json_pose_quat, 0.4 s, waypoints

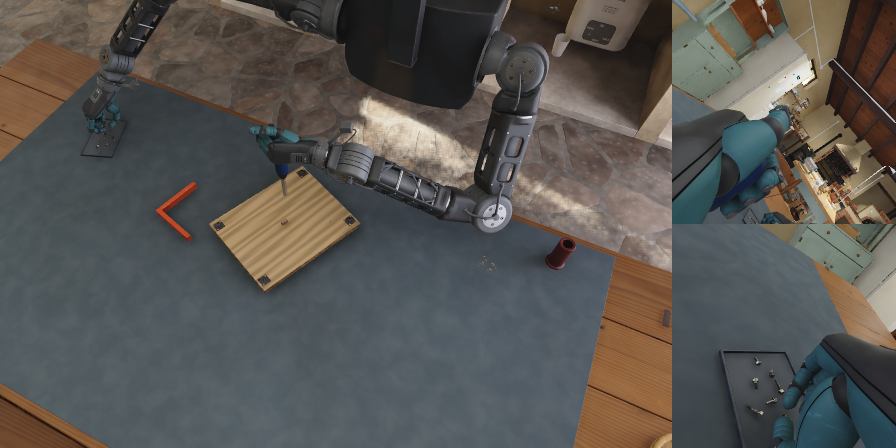R 332 -815 22, 4 -2 -100, 92 -39 4, 3, tips 17 34 106, 18 60 108, 7 44 74, -10 40 66. L 348 -219 341, -47 -88 4, -88 46 -5, 0, tips 54 -100 78, 22 -39 75, 5 -39 76, -11 -36 74. Base. Camera 1002 276 1172, -49 -24 -84, -44 90 0
{"right": {"position": [0.332, -0.815, 0.022], "rotation": [0.017, 0.833, 0.553, 0.010], "gripper": 0.003, "thumb": [0.017, 0.034, 0.106], "index": [0.018, 0.060, 0.108], "middle": [0.007, 0.044, 0.074], "ring": [-0.010, 0.040, 0.066]}, "left": {"position": [0.348, -0.219, 0.341], "rotation": [0.610, 0.342, -0.600, 0.388], "gripper": 0.000, "thumb": [0.054, -0.100, 0.078], "index": [0.022, -0.039, 0.075], "middle": [0.005, -0.039, 0.076], "ring": [-0.011, -0.036, 0.074]}, "base": [0.000, 0.000, 0.000]}

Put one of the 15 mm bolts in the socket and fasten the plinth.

{"right": {"position": [0.338, -0.810, 0.020], "rotation": [0.015, 0.817, 0.576, 0.011], "gripper": 0.002, "index": [0.018, 0.060, 0.107], "middle": [0.006, 0.043, 0.074], "ring": [-0.010, 0.040, 0.065]}, "left": {"position": [0.348, -0.220, 0.341], "rotation": [0.608, 0.343, -0.602, 0.387], "index": [0.022, -0.040, 0.071], "middle": [0.005, -0.041, 0.071], "ring": [-0.011, -0.037, 0.071]}}
